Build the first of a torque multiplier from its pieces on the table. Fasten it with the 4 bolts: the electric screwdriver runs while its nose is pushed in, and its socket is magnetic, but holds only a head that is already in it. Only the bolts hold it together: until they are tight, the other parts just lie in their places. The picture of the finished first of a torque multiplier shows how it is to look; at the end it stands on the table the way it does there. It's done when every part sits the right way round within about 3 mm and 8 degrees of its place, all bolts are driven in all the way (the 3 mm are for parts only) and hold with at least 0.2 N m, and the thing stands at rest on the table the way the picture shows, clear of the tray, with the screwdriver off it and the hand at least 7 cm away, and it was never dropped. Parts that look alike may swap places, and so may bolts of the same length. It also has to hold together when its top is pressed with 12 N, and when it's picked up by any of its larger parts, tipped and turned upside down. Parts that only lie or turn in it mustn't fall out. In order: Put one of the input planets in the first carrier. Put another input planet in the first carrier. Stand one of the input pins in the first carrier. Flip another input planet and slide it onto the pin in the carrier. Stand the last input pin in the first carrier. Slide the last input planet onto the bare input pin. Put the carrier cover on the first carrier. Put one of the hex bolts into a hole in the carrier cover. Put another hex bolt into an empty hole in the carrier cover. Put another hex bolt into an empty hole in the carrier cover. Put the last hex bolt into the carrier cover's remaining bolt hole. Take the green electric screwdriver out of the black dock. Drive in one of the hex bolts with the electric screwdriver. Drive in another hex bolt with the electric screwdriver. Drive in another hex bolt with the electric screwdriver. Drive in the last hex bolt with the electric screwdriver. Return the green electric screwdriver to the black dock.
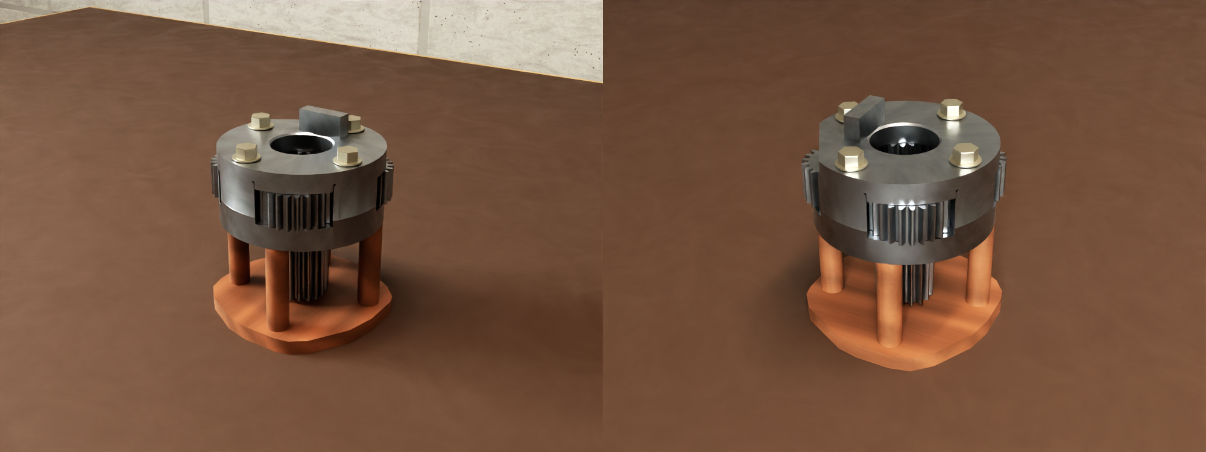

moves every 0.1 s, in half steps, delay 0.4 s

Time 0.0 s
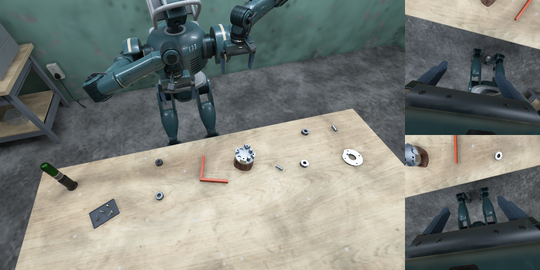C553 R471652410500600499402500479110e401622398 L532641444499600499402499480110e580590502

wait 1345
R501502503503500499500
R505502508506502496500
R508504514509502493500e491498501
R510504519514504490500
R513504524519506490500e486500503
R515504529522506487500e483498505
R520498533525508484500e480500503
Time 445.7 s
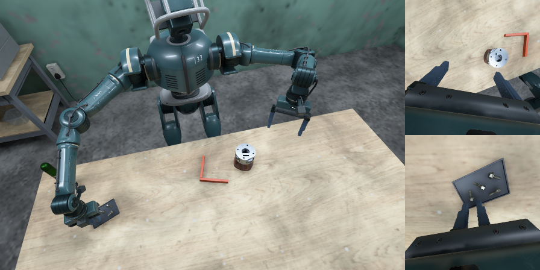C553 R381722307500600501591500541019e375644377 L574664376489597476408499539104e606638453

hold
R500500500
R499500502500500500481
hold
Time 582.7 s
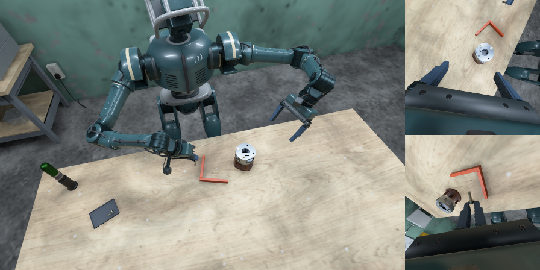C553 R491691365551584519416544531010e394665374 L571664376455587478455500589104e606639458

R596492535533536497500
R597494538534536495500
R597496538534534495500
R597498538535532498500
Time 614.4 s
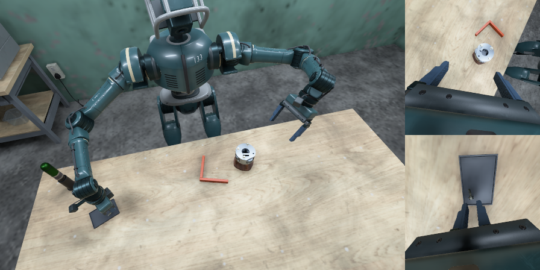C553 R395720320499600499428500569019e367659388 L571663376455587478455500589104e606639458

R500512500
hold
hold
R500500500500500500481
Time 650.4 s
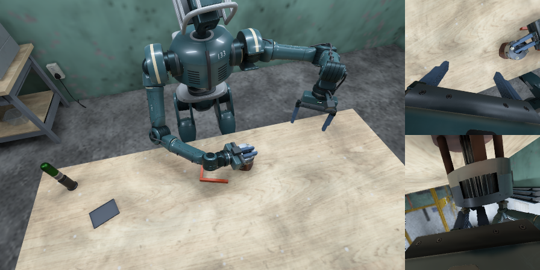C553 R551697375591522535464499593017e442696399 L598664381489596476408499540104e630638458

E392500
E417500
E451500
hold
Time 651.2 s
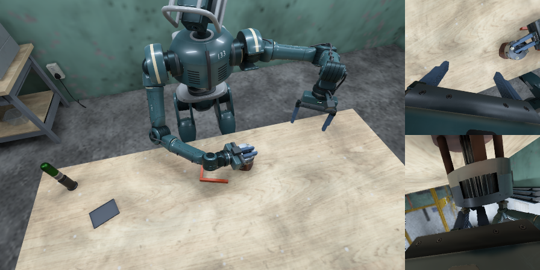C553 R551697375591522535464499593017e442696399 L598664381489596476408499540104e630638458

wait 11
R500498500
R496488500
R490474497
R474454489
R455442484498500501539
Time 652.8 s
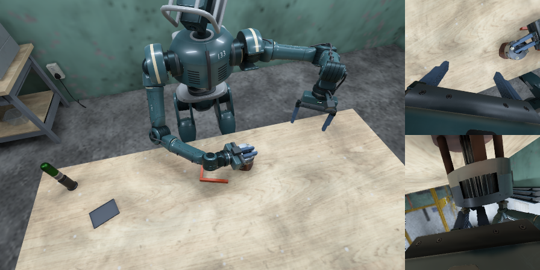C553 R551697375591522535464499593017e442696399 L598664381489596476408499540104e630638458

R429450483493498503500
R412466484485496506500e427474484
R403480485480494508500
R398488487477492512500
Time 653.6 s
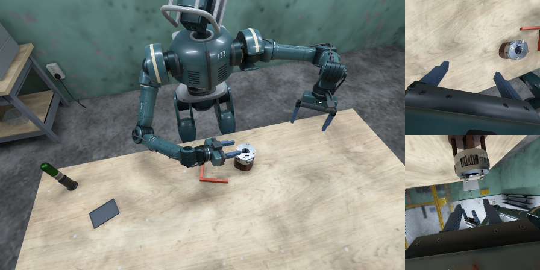C553 R524683369588534534461511591056e420688394 L598664381489596476408499540104e630638458

R397494490477490512500
R397494490477488512500
R396494488477488513500
R394492489477488513500
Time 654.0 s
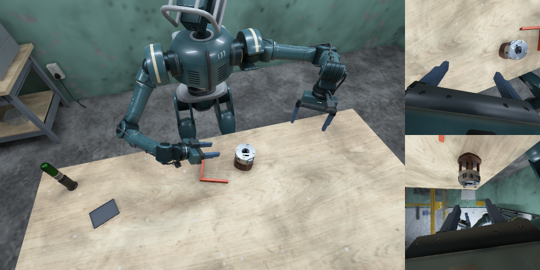C553 R501681367582547531454524585056e404681397 L598664381489596476408499540104e630638458

R395494491477486513500
R395494491477486513500
R394494489479486513500
R395492486479484513500
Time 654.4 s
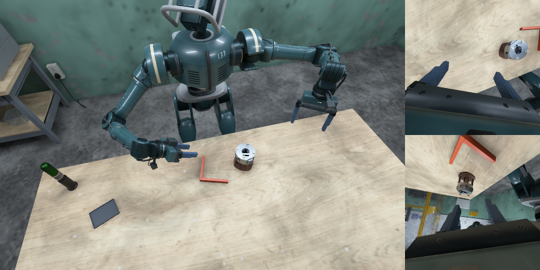C553 R478679364575560528444534576056e390672402 L598664381489596476408499540104e630638458

R395492486480484515500
R393492487480484515500
R393492487482484514500
R393494487482484514500
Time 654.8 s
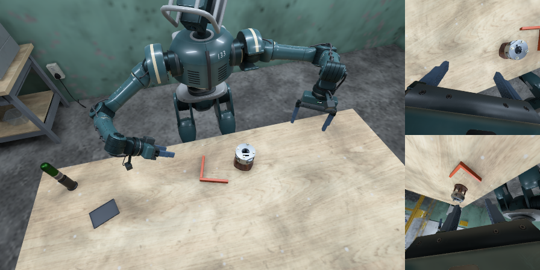C553 R454678362565572524433540562056e381663408 L598664381489596476408499540104e630638458

R394494489483482516500
R395492491483482516500
R394490489483482516500
R392492489483482516500
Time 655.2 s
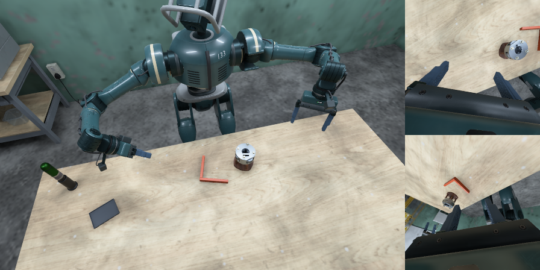C553 R431676359555581520422541548056e374654413 L598664381489596476408499540104e630638458

R394490489484482515500e489466515
R396490488485482517500
R394492489485482517500
R394494489487480516500
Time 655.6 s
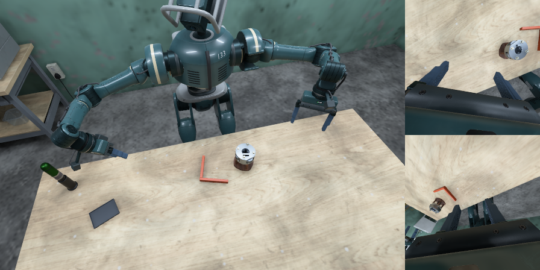C553 R407674356542589515412536531056e370646418 L598664381489596476408499540104e630638458

R393492487488480518500
R395494486488480518500e503490490
R394492484488480518500e504482488
R393488485489480520500
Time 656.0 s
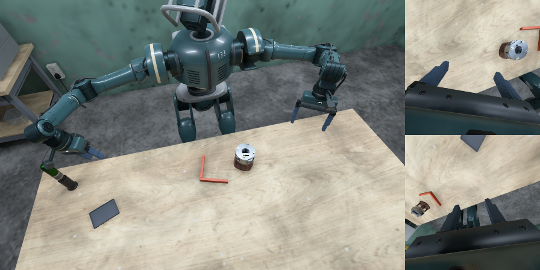C553 R383671354530595510405528514056e370642419 L598664381489596476408499540104e630638458

R394490482489480520500e512488471
R394492482490480519500
R402490486490480519500
R415492487492482518500
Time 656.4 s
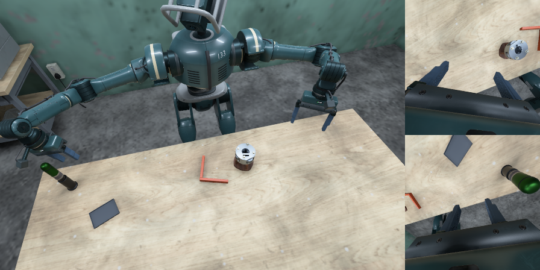C553 R359669351516599505401516497056e371640415 L598664381489596476408499540104e630638458

R442502489494488513500
R471514492499494507500
R487512494500498504500
hold
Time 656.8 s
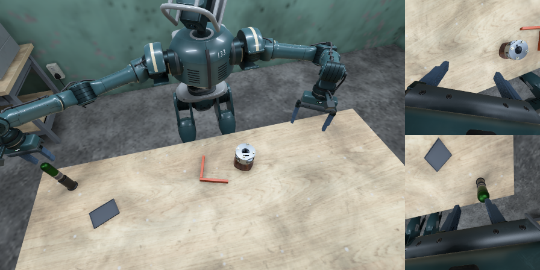C553 R337667349504600500402503482056e375636407 L598664381489596476408499540104e630637458

hold
hold
hold
hold
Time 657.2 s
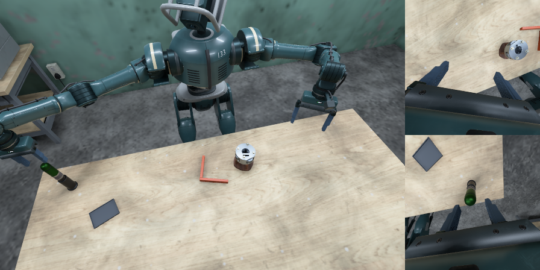C553 R333669348500600499402500479056e376636405 L598664381489596476408499540104e630637458

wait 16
R503502501
R505510502
R506522504
R506538504
R506550504
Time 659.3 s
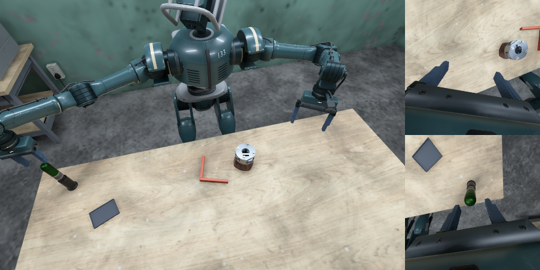C553 R333669348500600499402500479056e376636406 L598664381489596476408499540104e630637458

R503556503
R502556499500500500500
R500554500
R500548500
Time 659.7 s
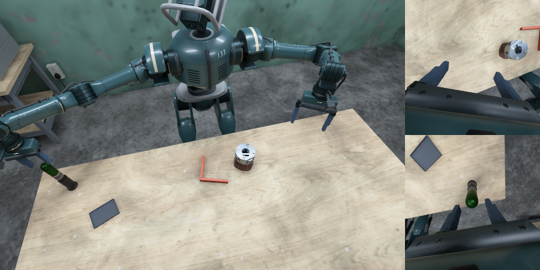C553 R335675348500600499402500479056e373640411 L598664381489596476408499540104e630637458

R500534500
R500522500
hold
hold
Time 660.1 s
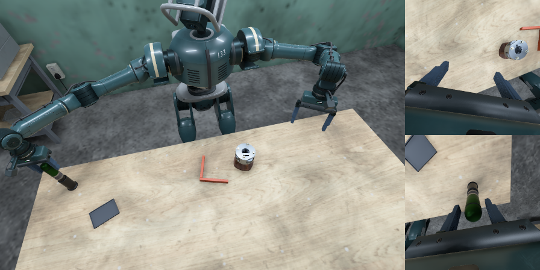C553 R335688348500600499402500479056e372643413 L598664381489596476408499540104e630637458

R500498500500500500460
R500500500500500500460
R500500500500500500460
R500500500500500500460
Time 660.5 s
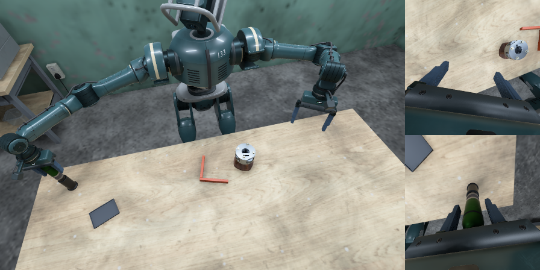C553 R335692348500600499402500479056e372644413 L598664381489596476408499540104e630637458

R500500500500500500465
hold
hold
hold
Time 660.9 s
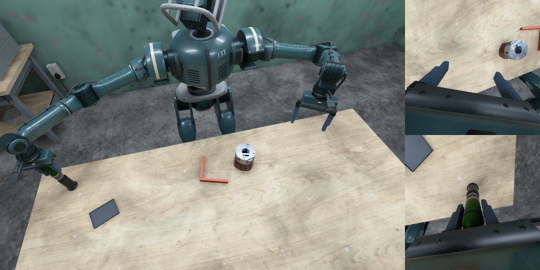C553 R335691348500600499402500479034e372643413 L598664381489596476408499540104e630637458

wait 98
R502498499
R502486499
R502470499
R500444500
R498422501
R498414501
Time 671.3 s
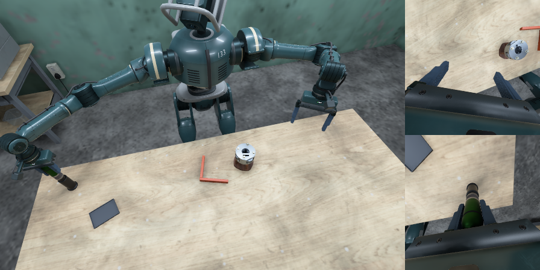C553 R335691348500600499402499479034e372643413 L598664381489596476408499540104e630637458

R502414499
R508414499
R522418500e504472490
R552440501e484480526
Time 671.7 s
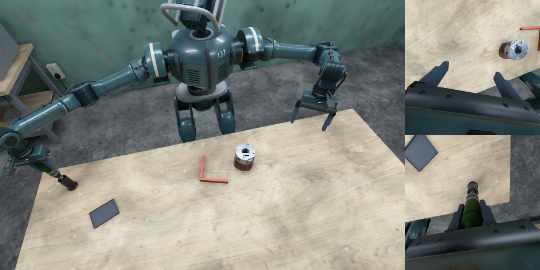C553 R335678348500600499402500479034e374639410 L598664381489596476408499540104e630637458

R581468504e474488549
R599488505 Le500502500
R603498504
R603500504
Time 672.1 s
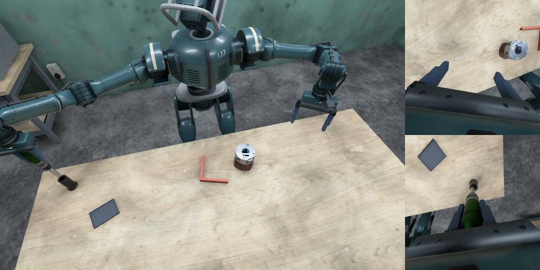C553 R339660348500600499402499479034e374634409 L598664381489596476408499540104e630637458

R603498504e493494516
R603498504
R605500503
R604500501
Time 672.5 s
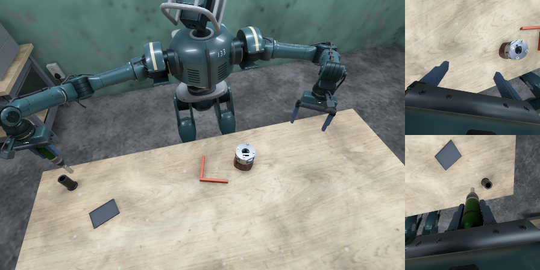C553 R360658349499600499402499479034e370634417 L598664381489596476408499540104e630637458

R602498502e511504478
R600498503 Le499506498
R603498504e515500468
R605498503
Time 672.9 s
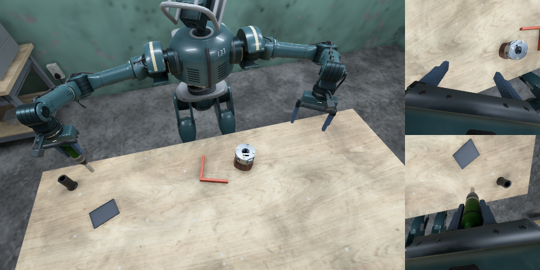C553 R383658350499600499402499479034e370634416 L598664381489596476408499540104e630636459

R604498506e522498459
R603502508
R601498509e528494456
R601498511e529480458
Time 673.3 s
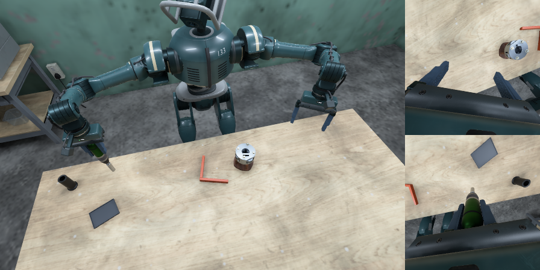C553 R405657351500600499402499479034e374635409 L598664381489596476408499540104e630636459

R600498514e531470459
R602498517e536464460 Le501504497
R600498518e543468457
R598496519e547470457 Le500508496
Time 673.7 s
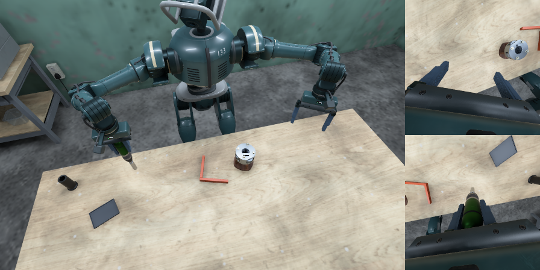C553 R428658352500600499402500479034e380633399 L598664381489596476408499540104e630636458

R597494521e554468457
R597496526
R597498528
R597498526500500500500e570484459
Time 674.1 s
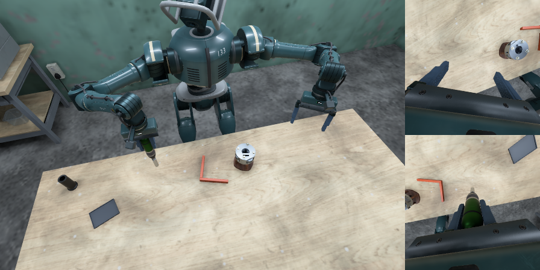C553 R450658356500600499402500479034e390626390 L598664381489596476408499540104e630637458

R597498526
R597498528
R597498528
R597498528e586484478
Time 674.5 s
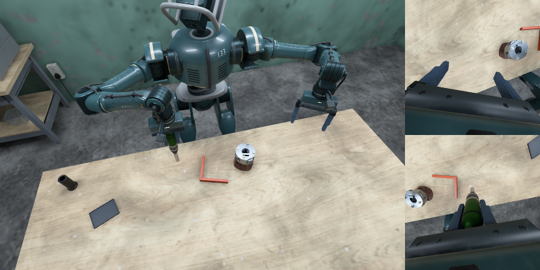C553 R472658362500600499402500479034e405622380 L598664381489596476408499540104e630637458

R597498528 Le500498500
R596498528
R597496528
R597498528
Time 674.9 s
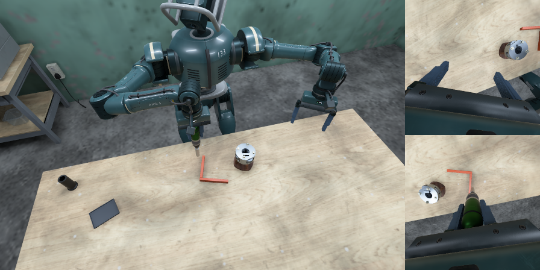C553 R494658368500600499402499479034e424619373 L598664381489596476408499540104e630638458

R596498528
R586506526
R571512521
R541520511
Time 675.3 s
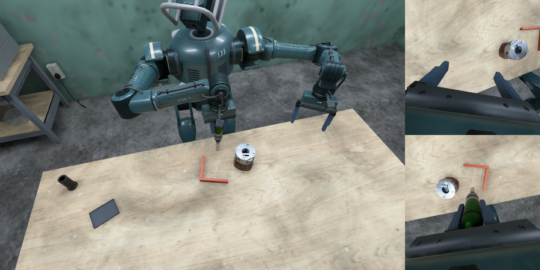C553 R515658374499600499402499479034e445616372 L598664381489596476408499540104e630637458

R514522503
R500514500
hold
hold
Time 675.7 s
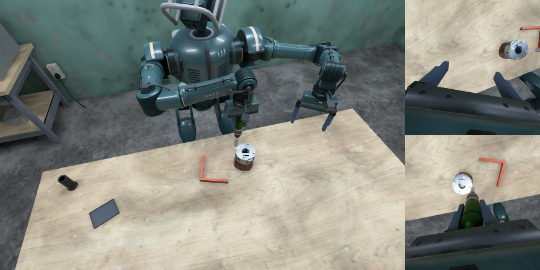C553 R533660379500600499402499479034e460617374 L598664381489596476408499540104e630637458

hold
hold
hold
hold
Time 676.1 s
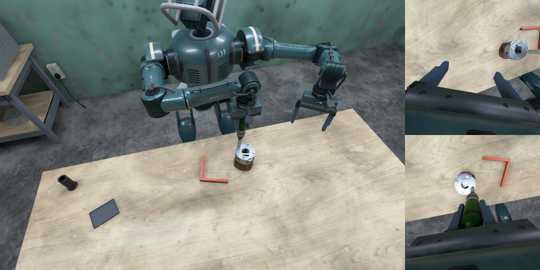C553 R534663379500600499402500479034e460618373 L598664381489596476408499540104e630637458

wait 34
R499502498
R497508499
R497512499
R498512501
R500510500
R500512500
R500514500
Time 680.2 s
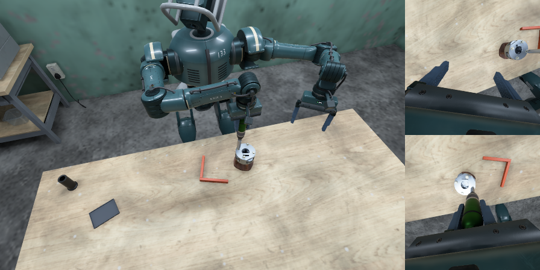C553 R533664379500600499402500479034e460619373 L598664381489596476408499540104e630637458

hold
hold
R500510500
R500512500
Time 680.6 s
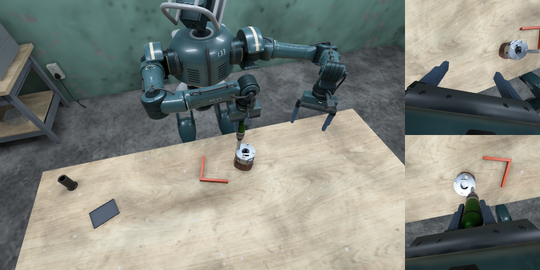C553 R533666379500600499402500479034e459620373 L598664381489596476408499540104e630637458

hold
R500508500
R500510500
R500510500
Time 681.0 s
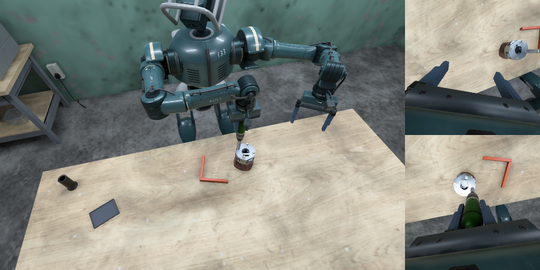C553 R533667379500600499402500479034e459620373 L598664381489596476408499540104e630637458

R500510500
R500510500
R500510500
R500512500
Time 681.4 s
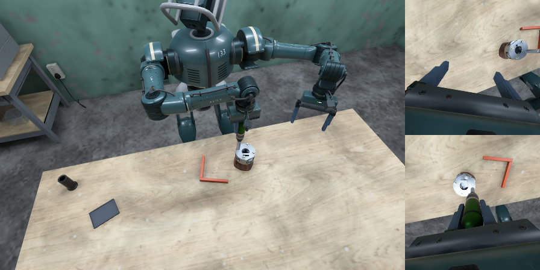C553 R533667379500600499402500479034e459621373 L598664381489596476408499540104e630637458

hold
R500510500
R500512500
hold
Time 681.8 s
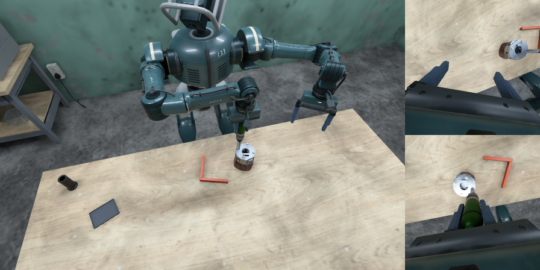C553 R533668379500600499402500479034e459621373 L598664381489596476408499540104e630637458

L502500499
R500512500
hold
hold
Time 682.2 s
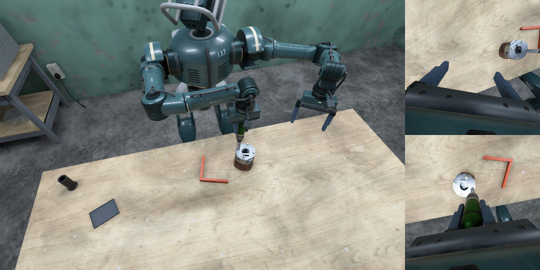C553 R533668379500600499402500479034e459621373 L598664381489596476408499540104e630637458

R500512500
hold
hold
R500512500
